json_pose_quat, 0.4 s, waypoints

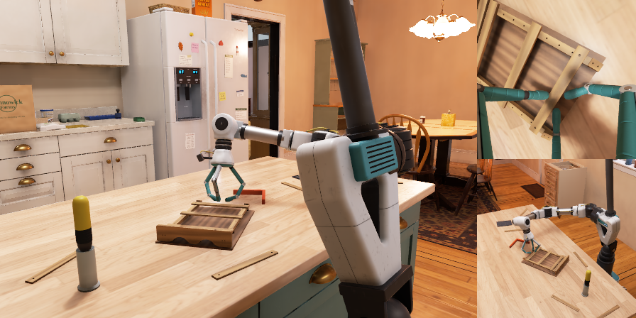R 663 -177 24, -15 24 -96, 49 -82 -29, 32, tips 0 -22 167, 19 12 167, -19 11 167. Base. Camera -252 647 446, 69 -69 -20, -71 -70 -1
{"arm": {"position": [0.663, -0.177, 0.024], "rotation": [0.139, -0.954, -0.264, 0.042], "gripper": 0.032, "thumb": [0.000, -0.022, 0.167], "index": [0.019, 0.012, 0.167], "middle": [-0.019, 0.011, 0.167]}, "base": [0.000, 0.000, 0.000]}

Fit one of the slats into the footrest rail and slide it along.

{"arm": {"position": [0.660, -0.173, 0.017], "rotation": [0.320, -0.909, -0.252, 0.091], "thumb": [0.000, -0.023, 0.167]}}
